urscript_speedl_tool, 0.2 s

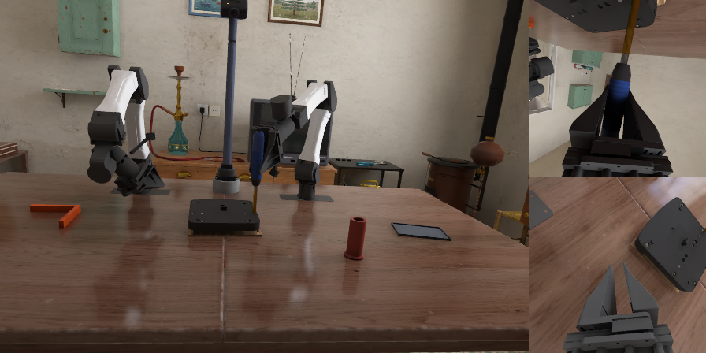R -296 299 1067, 55 75 37, 81 -38 -44, 18. L -7 219 992, -46 39 -80, 87 0 -50, 30. Camera 386, 2 23 97, 100 -7 0

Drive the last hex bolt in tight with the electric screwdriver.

speedl(in_tool([0.000, 0.000, 0.000, 0.00, 0.00, 0.00]), a=5) # right
rq_move(193) # right
speedl(in_tool([-0.001, -0.007, 0.001, 0.14, 0.01, 0.11]), a=5) # left
rq_move(188) # left
